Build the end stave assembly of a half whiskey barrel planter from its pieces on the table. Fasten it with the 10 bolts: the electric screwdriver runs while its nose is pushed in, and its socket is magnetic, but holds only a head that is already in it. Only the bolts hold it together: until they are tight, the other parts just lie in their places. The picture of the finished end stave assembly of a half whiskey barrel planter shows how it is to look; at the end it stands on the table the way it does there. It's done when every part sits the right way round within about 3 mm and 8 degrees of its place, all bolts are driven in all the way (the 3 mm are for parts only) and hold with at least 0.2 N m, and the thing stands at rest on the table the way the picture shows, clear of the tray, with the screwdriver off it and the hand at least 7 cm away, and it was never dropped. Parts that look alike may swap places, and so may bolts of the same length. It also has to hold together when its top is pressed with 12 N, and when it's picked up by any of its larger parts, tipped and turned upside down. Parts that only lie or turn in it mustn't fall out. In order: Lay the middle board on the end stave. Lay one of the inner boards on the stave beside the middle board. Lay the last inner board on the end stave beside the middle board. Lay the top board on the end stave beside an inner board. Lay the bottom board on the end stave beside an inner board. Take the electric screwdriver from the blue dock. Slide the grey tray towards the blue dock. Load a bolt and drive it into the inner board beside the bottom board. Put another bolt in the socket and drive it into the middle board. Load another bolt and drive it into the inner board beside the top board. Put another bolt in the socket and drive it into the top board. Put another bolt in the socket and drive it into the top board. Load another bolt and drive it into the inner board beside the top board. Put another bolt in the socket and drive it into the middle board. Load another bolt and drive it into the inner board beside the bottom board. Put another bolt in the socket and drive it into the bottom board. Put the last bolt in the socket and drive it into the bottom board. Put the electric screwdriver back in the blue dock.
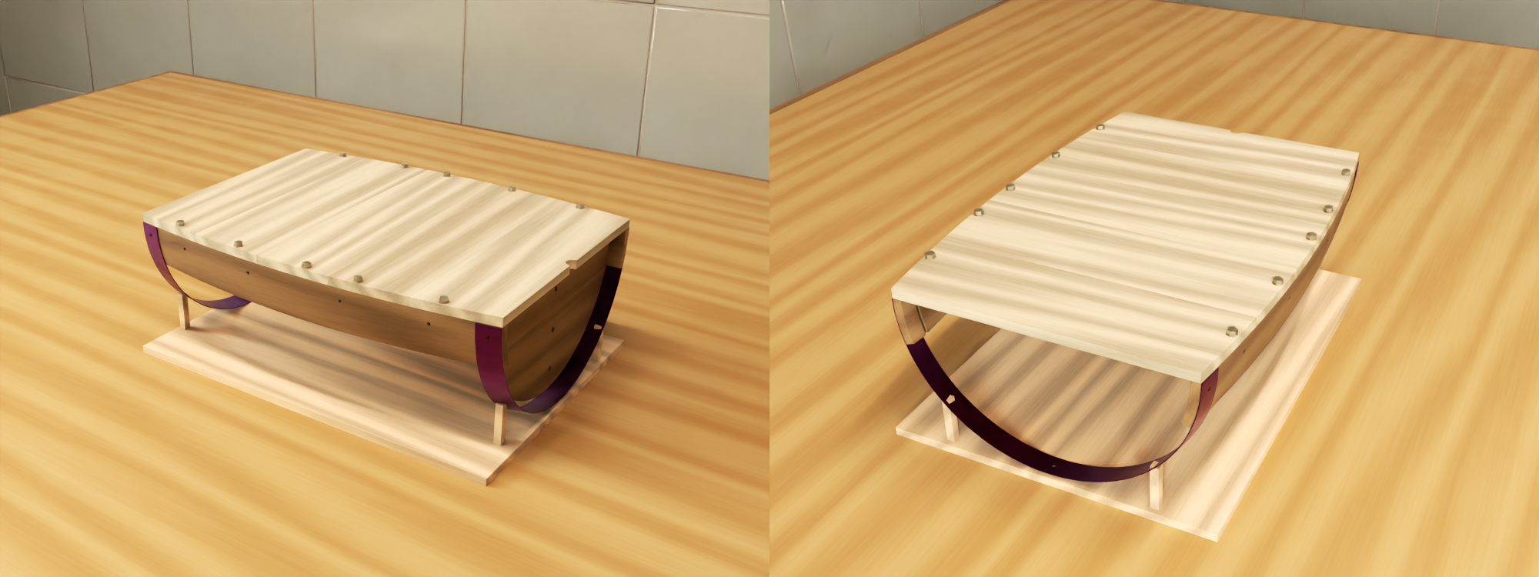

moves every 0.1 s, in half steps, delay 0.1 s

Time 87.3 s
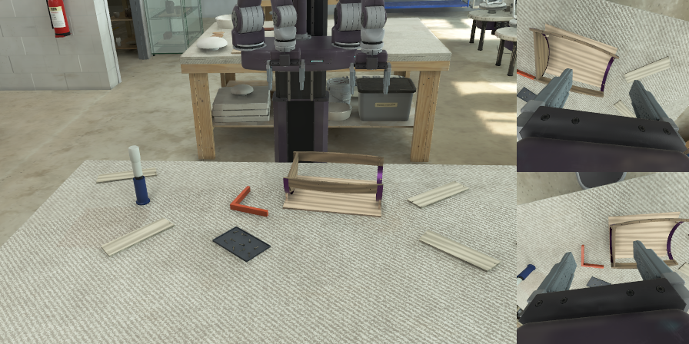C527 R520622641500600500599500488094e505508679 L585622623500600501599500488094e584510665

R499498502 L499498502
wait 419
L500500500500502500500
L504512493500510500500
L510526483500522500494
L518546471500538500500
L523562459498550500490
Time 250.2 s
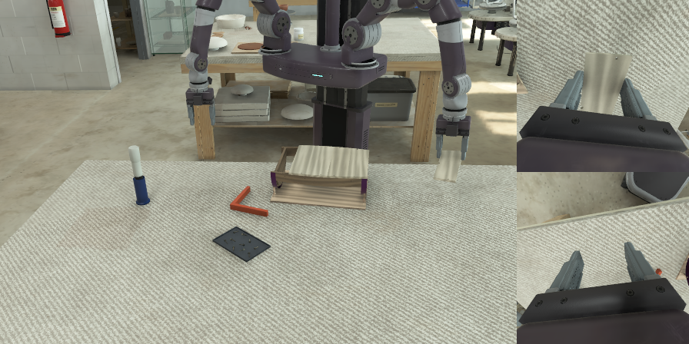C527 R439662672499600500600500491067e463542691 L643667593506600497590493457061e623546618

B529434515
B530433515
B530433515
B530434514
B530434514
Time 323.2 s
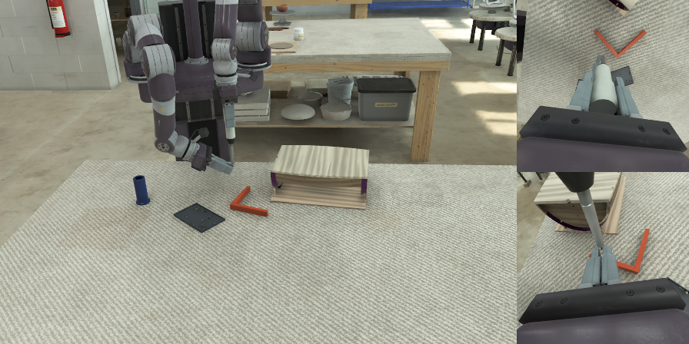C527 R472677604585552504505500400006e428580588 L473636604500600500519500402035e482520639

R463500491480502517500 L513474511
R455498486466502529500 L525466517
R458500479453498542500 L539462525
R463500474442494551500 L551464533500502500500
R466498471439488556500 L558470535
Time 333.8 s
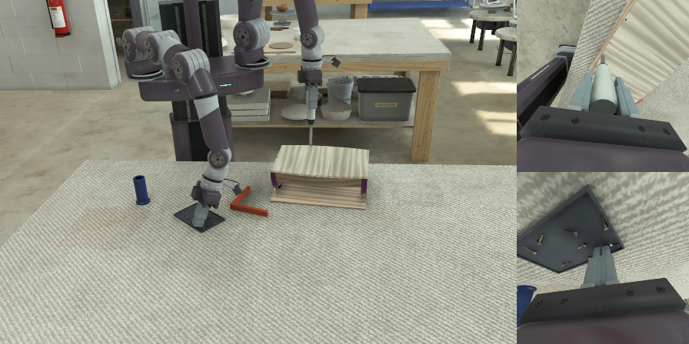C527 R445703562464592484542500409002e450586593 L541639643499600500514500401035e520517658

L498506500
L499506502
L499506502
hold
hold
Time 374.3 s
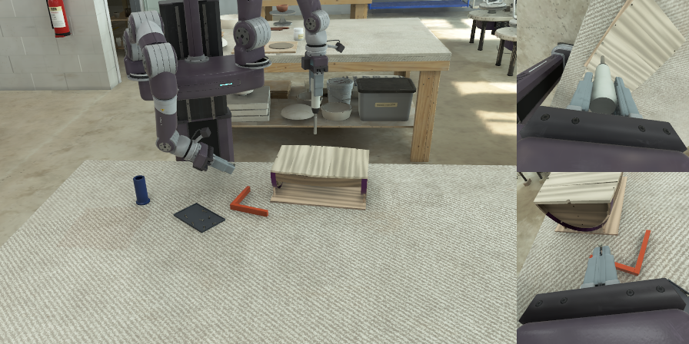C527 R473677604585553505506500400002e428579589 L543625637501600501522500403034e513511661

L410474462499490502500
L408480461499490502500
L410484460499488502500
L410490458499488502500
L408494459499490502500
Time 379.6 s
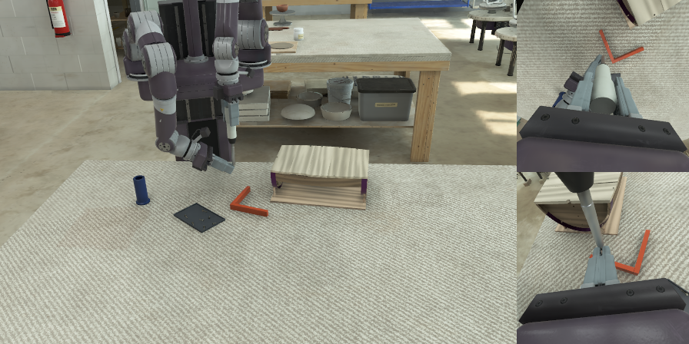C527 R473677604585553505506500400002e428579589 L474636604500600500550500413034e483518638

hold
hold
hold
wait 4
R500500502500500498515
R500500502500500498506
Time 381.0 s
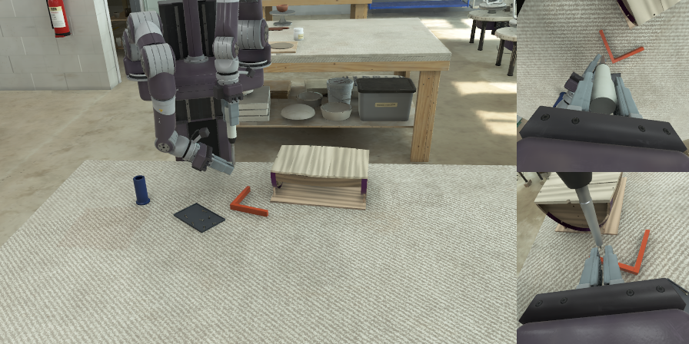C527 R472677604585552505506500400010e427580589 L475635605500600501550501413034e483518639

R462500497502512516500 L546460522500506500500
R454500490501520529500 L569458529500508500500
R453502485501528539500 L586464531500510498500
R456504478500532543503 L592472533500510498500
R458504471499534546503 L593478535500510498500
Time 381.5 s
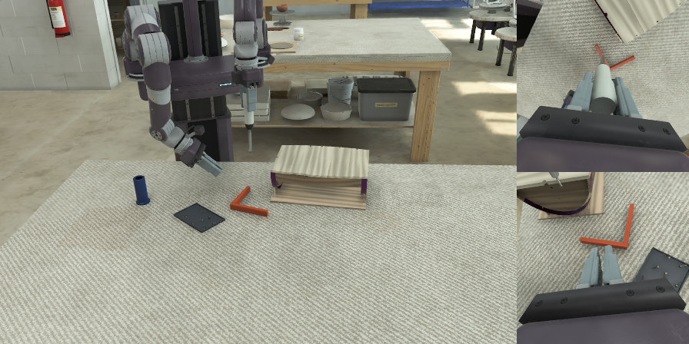C527 R461678601570571491487501401010e425572589 L491626611499600500543501410034e491511649

R463506466496536544497 L593484535500512498500
R467506465496536542500 L595488535501512498500
R470508462497536538497 L597490536501510498500
R475510463500534533500 L595492536501510496500
R478512462507528529500 L593496535501510496500
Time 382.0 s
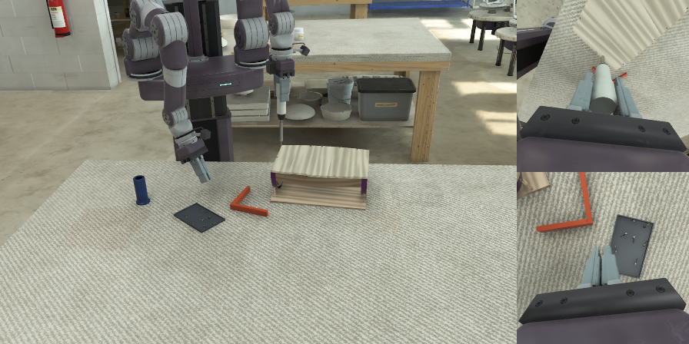C527 R451680591533590473457489410006e437560597 L518623620498600500534501406034e501509657

R480514462514520525500 L591500536500512498500
R482516459518514522500 L591502536500512498500
R482518459521510520500 L593504535501510498500
R485522463525506519500 L593508535501510498500
R486528466527506518500 L593514535501510496500
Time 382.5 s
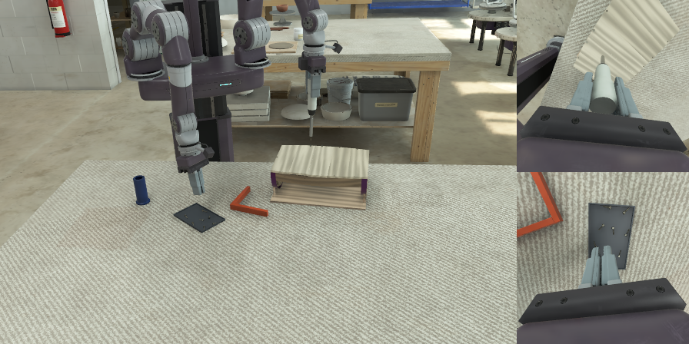C527 R446686580510598485446493416006e438559595 L544624629498600500524500403034e512511658

R487532472527504516500 L584518531501510496500
R488534478524500513500 L571520528501510498500
R490532486519498510500 L555520524500508498500
R494528493512496507500 L539522517500504498500
R498520499505496503500 L523520511500502498500
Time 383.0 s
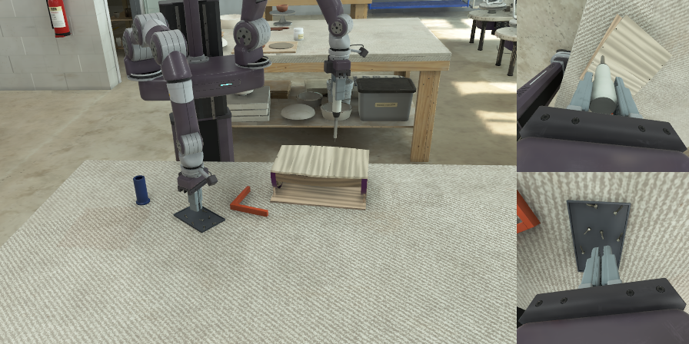C527 R444695573496600508446504416006e436570588 L564630636499600500515500401034e526516657

R498512500 L510512506
R498506500499498502500 L503506503
R496500501497498505500
R496498501497500505500 L498496500500502500500
R496498501495500505500
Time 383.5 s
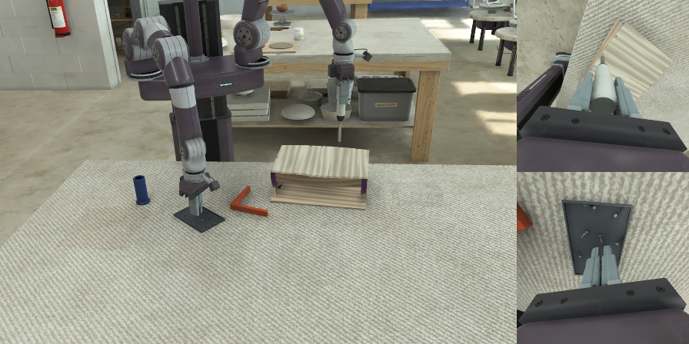C527 R444698573493599508448503415006e437575588 L566633637499600500515500401034e530519657

R498500500495498505500
R498498500
hold
hold
hold
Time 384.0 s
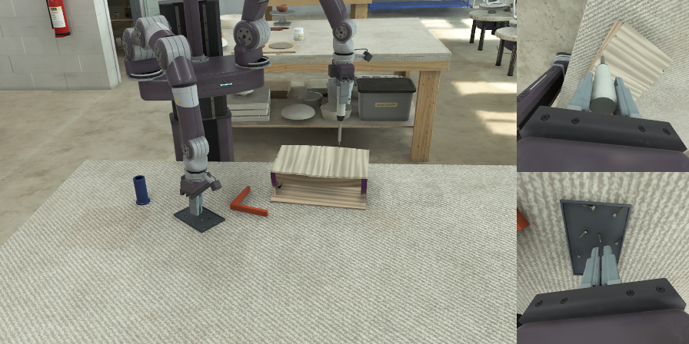C527 R444698573490599506448500414006e438575589 L566633637499600500514500401034e530519657

hold
hold
hold
hold
hold
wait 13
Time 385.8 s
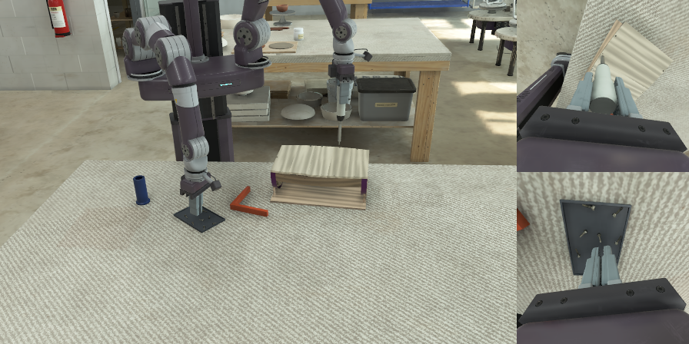C527 R444698573490599506448500414006e438575589 L566633637499600500514500401034e530519657

hold
hold
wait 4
R500504500500502500500 L499500502
R504510501 L503506503
R504516501500504500500 L503510503
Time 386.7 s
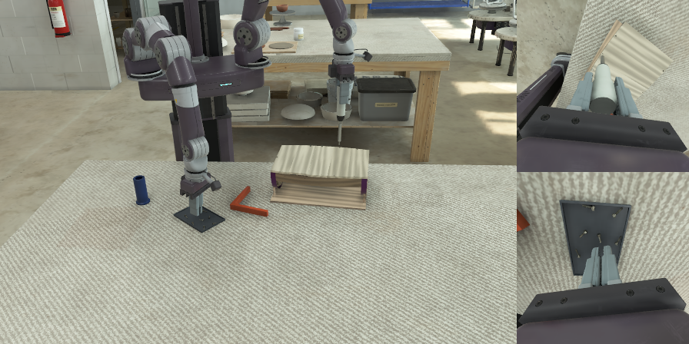C527 R444698573490599506448500415006e439575589 L566634637499600500514500401034e531519657

R504522499 L499508502
R500520502 L497504503
R499514502 L497502503
R499508502
R498504500 L498502500
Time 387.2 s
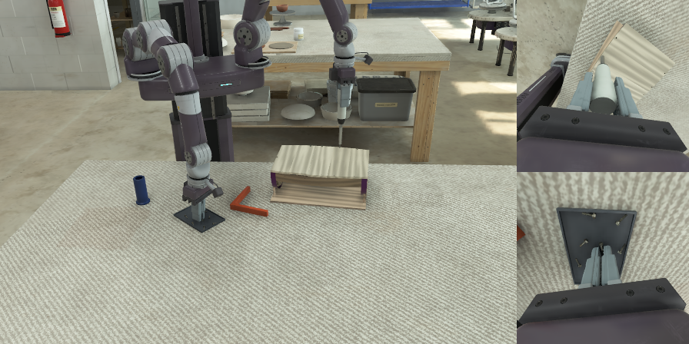C527 R445703573490599506446500416006e439580589 L567636637499600500514500401034e533521656

hold
L498498500
hold
hold
hold
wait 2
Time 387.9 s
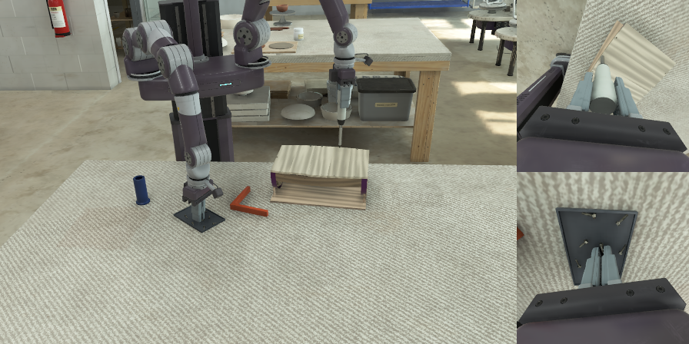C527 R445704573490599506446500416006e439581589 L567637637499600500514500401034e533522656

R500500500
R500496500
hold
hold
hold
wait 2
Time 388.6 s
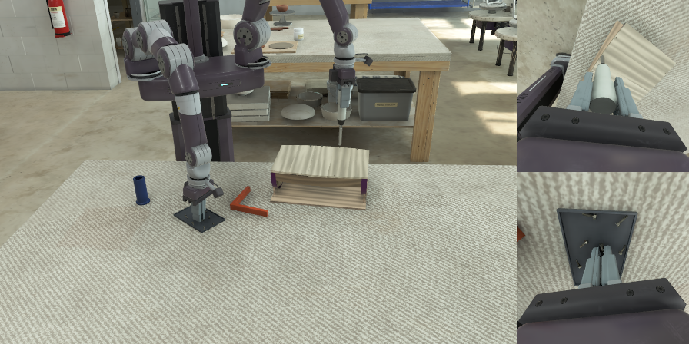C527 R445703573490599506446500416006e439581589 L567637637499600500514500401034e533522656

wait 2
R496498501500500500497
L497500503
L497504503
L498506500
L498506500
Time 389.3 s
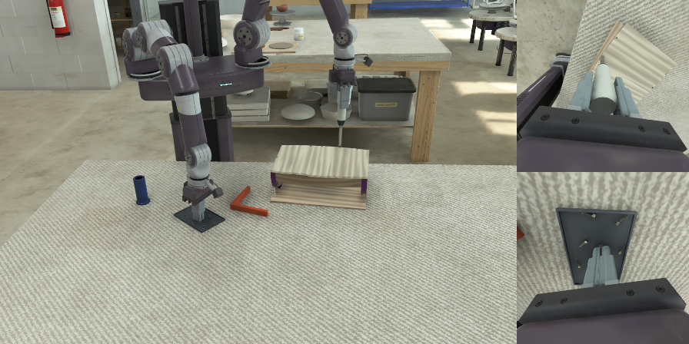C527 R445703573490599506446500416002e439580589 L567638637499600500514500401034e533522655

L498506500
L499508502
L499508502
hold
hold
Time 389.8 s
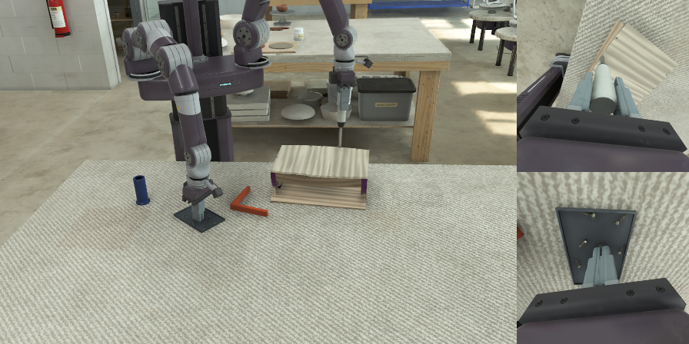C527 R445703573490599506446500416002e439581589 L567639637499600500514500401034e535523655

hold
hold
hold
L499506502
hold
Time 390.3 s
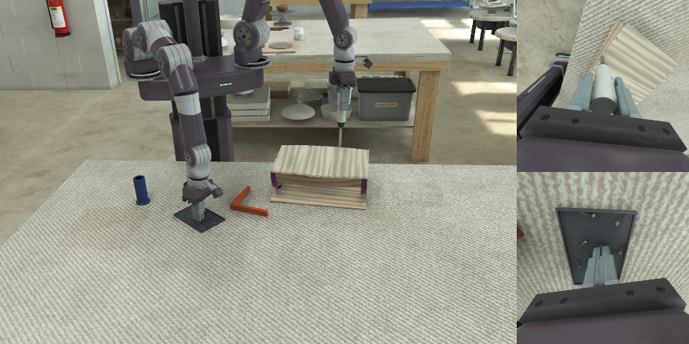C527 R445703573490599506446500416002e439581589 L567639637499600500514500401034e535523655

hold
R500490502499502496500
R501476504498504492500
R504464509493504487500 L497506503
R511454518481500480500
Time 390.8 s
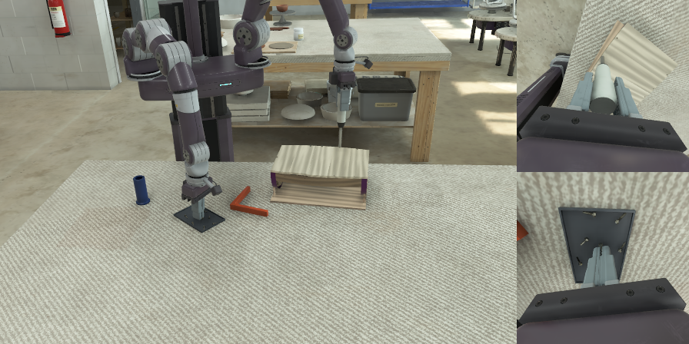C527 R445701573493600506445501417002e439578589 L567640637499600500514500401034e535523655

R517452527472496478500e497442532
R522458530468492479500 Le505504495
R525464535468490477500
R528470538467486475500
R530476538474480471500
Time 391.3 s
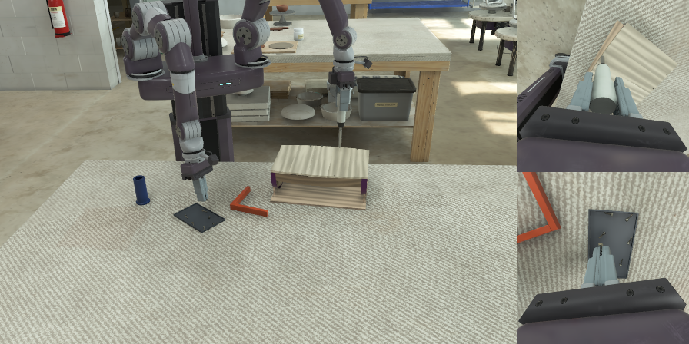C527 R450689580513597480448490415002e439564596 L567640637499600499514499401034e535523655

R534476539484472467500 L499506502
R537478540492466461500
R537482542499462453500
R538484544503462444500
R540484548503464437500
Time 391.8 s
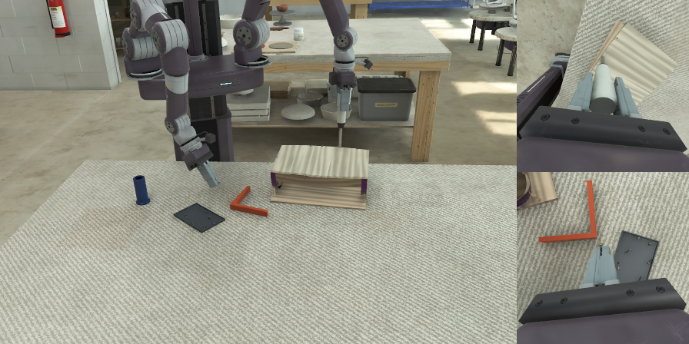C527 R460683590551583475468491406002e435567596 L567640637499600499514500401034e535523655

R542484547504466433500
R542482547501464430500 L499506502
R533484541499468436500
R522488530497476453500 L499506502
R511494518497484472500
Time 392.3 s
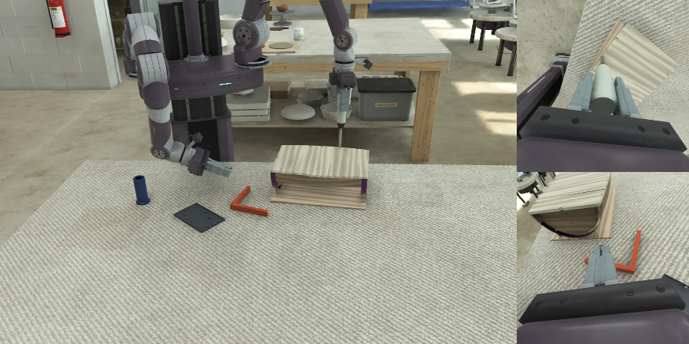C527 R471678602592538499498502400002e421589589 L567640637499600500514500401034e535523655

L499506502
hold
R500498502
hold
hold
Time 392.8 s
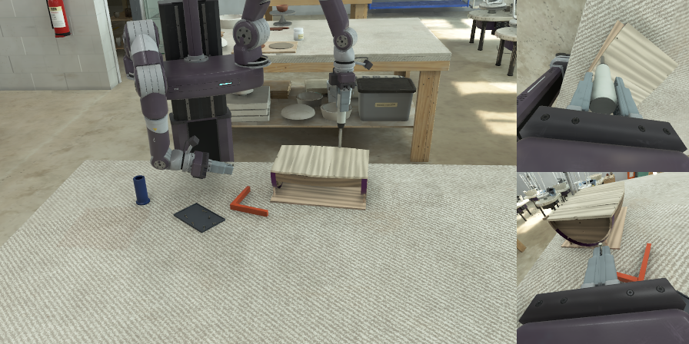C527 R473677604596527505505500400002e420594589 L567640637499600500514500401034e535524654

hold
hold
hold
hold
hold
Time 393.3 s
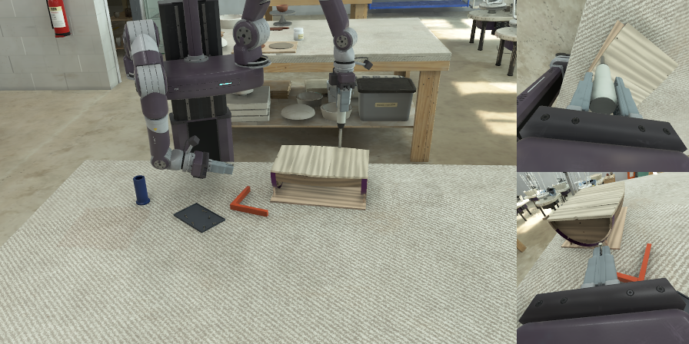C527 R473677604596527505506500400002e420594589 L567640637499600500514500401034e535524654

hold
hold
hold
hold
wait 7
L499504502500496498500
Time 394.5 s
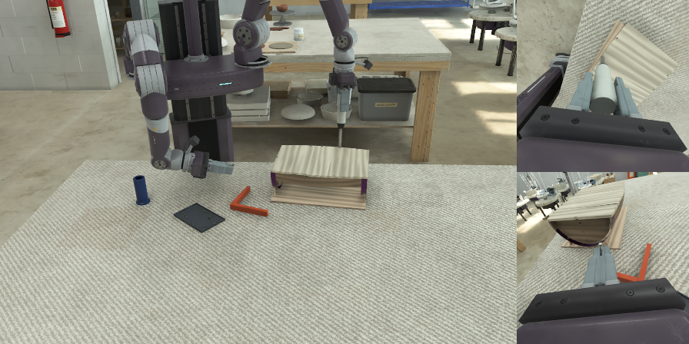C527 R473677604596527505506500400002e420594589 L567640637499600500514500401034e535524654

L499502502500492498500
L499488502
L499470502
L499456502
L497450503500498500500
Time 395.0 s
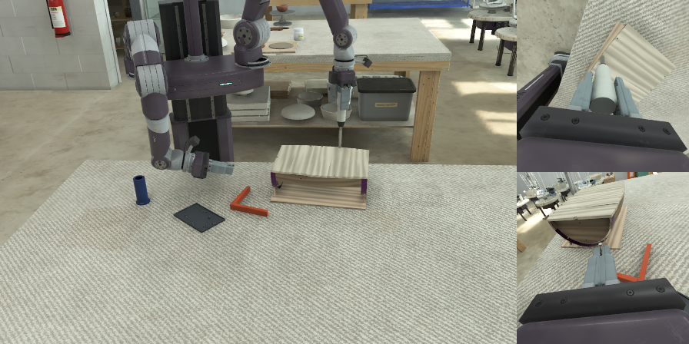C527 R473677604596527505506500400002e420594589 L567638637500600500518500402034e533522655

L494466501
L496486501
hold
hold
hold
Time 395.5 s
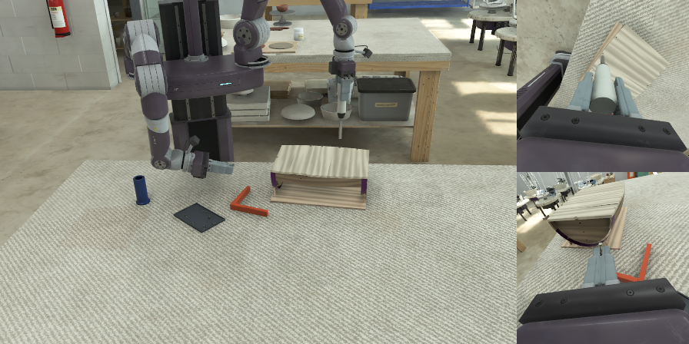C527 R473677604596527505506500400002e420594589 L567631637500600500518500402034e530518657

hold
hold
hold
hold
hold
hold
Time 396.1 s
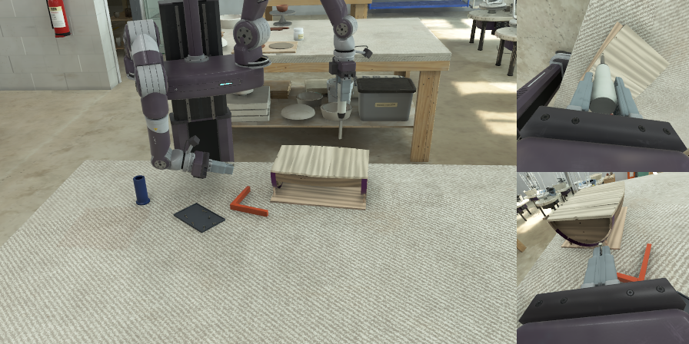C527 R473677604596527505506500400002e420594589 L567631637499600500518500402034e530518657

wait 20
L494492501
L487484497
L471474491500498500500
L446464482500496500500
L422462476500494500500
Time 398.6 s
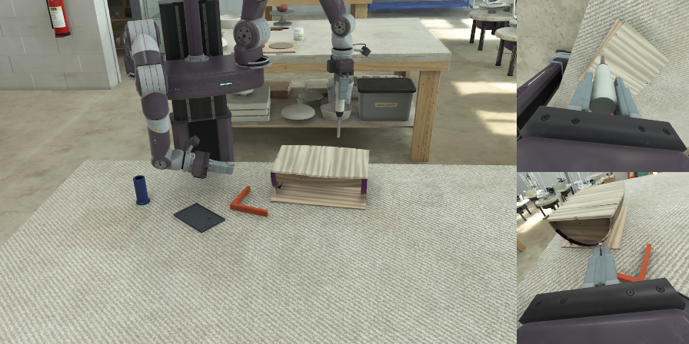C527 R473677604596527505506500400002e420594589 L564628636500600500519500402034e527516658

L409466473500494500500
L405474472500494502500
L404480470499494502500
L404484468499494502500
L404488468499494502500
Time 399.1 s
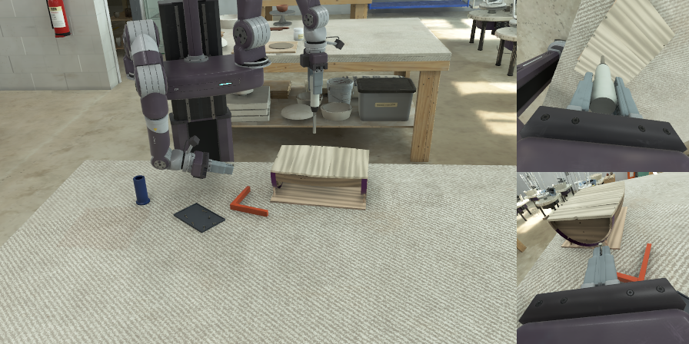C527 R473677604596527505506500400002e420594589 L541621628501600500525500403034e510509659

L402490468499494502500
L402494470499494502500
L404498470499494502500
L404500468499494504500
L404502468499494504500
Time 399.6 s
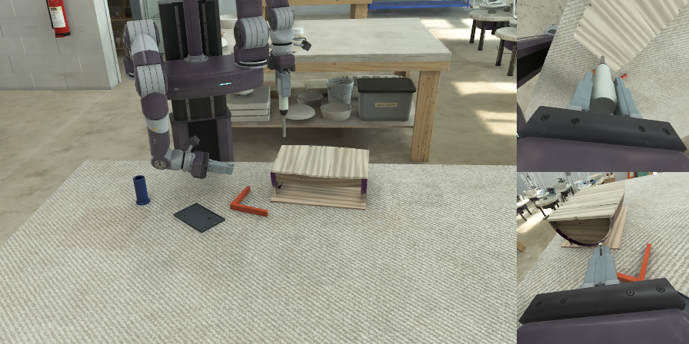C527 R473677604596527505506500400002e420594589 L514619619501600500530500405034e499507660

L404506468500492502500
L406510467500492502500
L408514467499494502500
L415518471499494502500
L426520475
